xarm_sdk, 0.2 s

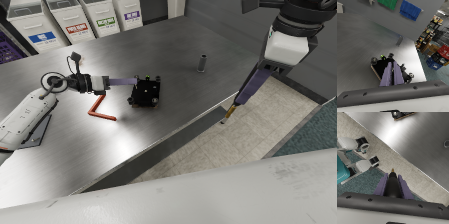R 340 -260 219, 0 0 -100, 79 -62 0, 34. L 580 70 103, 38 -83 -41, -67 -55 49, 8. Camera 140 -12 482, 55 -9 -83, -17 -99 0
right.set_servo_cartesian([340.3, -260.0, 218.7, 179.9, -0.2, 51.8])
right.set_gripper_position(229)
left.set_servo_cartesian([580.1, 70.2, 102.7, 130.0, -50.1, -8.1])
left.set_gripper_position(50)

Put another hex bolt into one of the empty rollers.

right.set_servo_cartesian([340.2, -259.8, 219.8, 179.9, -0.2, 51.8])
right.set_gripper_position(162)
left.set_servo_cartesian([589.8, 30.2, 109.2, 138.3, -65.7, -20.9])
left.set_gripper_position(0)
